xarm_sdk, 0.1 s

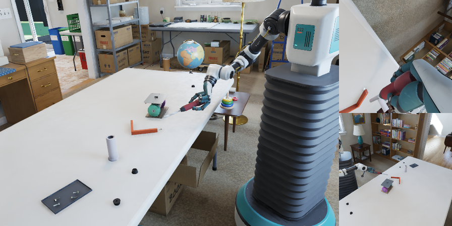R 428 -343 110, 91 -28 -32, 5 82 -57, 23, tips 16 31 123, 23 68 125, 6 69 124, -10 43 56, -22 42 51. Base. Camera 1276 648 682, -52 -74 -43, -81 59 -4
arm.set_servo_cartesian([428.3, -343.4, 109.7, -119.2, 49.1, -130.0])
arm.set_gripper_position(202)
arm.move_thumb(16.4, 30.6, 123.3)
arm.move_index(23.1, 67.6, 125.2)
arm.move_middle(6.5, 69.2, 124.4)
arm.move_ring(-10.2, 43.1, 56.2)
arm.move_little(-21.7, 41.8, 51.1)
base.move(0.0, 0.0, 0.0)

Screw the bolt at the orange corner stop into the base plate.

arm.set_servo_cartesian([428.2, -343.7, 110.1, -119.3, 49.1, -130.1])
arm.set_gripper_position(70)
arm.move_thumb(15.4, 46.9, 117.6)
arm.move_index(22.7, 61.2, 123.9)
arm.move_middle(6.2, 56.2, 119.5)
arm.move_ring(-10.4, 43.4, 56.0)
arm.move_little(-21.1, 40.9, 51.4)
base.move(-6.0, -4.0, 0.0)
